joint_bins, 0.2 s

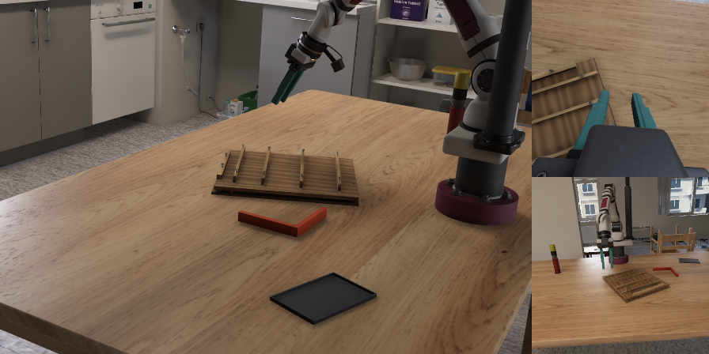R joints 9 31 99 10 28 -32, 518 -55 153, 45 5 -89, 4 -100 -4, 30. Camera -309 1556 567, 44 -84 -32, -87 -49 6

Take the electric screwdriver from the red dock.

144 122 126 116 139 137 121
